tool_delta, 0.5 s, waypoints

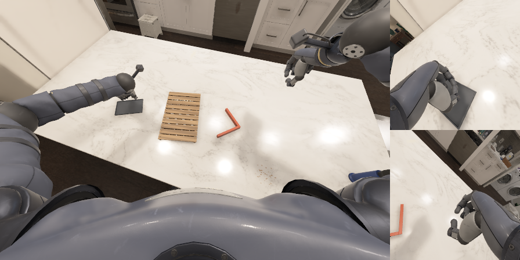R 319 322 365, 0 100 0, 19 0 98, 6, tips 18 32 106, 18 62 108, 6 44 74, -10 41 66, -21 39 60. L -340 553 492, 8 99 15, 87 0 -49, 0, tips 18 -41 106, 19 -53 107, 7 -45 63, -10 -43 56, -22 -42 51. Base. Camera 596, 0 89 46, 100 0 0

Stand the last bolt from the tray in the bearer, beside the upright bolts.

R500500500500500500501i500500500m500500500r500499500l500500500 L505499475500500500500t500495498i501505497m500500500r500500500l500500500 B500500500
